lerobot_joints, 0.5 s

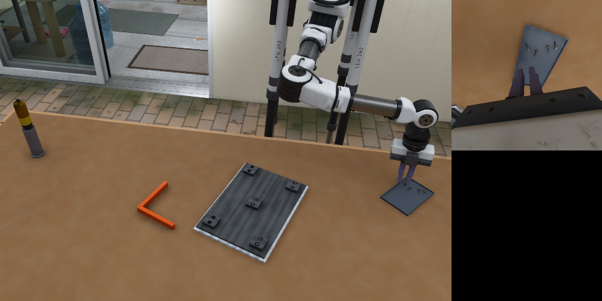R joints 19 85 -97 108 -103 83 -78, 648 281 816, 10 4 -99, 20 98 6, 12. Torso joints 629. Base. Camera 1622 -109 1671, -76 -13 -64, -17 98 1
{"j1.pos": 19.4, "j2.pos": 85.1, "j3.pos": -97.0, "j4.pos": 108.5, "j5.pos": -102.7, "j6.pos": 82.5, "j7.pos": -77.9, "grip.pos": 11, "t1.pos": 628.9, "forward.pos": 0.0, "left.pos": 0.0, "turn_left.pos": 0.0}

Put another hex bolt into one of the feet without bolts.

{"j1.pos": 8.3, "j2.pos": 84.0, "j3.pos": -99.8, "j4.pos": 101.5, "j5.pos": -103.5, "j6.pos": 81.6, "j7.pos": -85.5, "grip.pos": 11, "t1.pos": 628.8, "forward.pos": 0.0, "left.pos": -0.1, "turn_left.pos": 0.0}
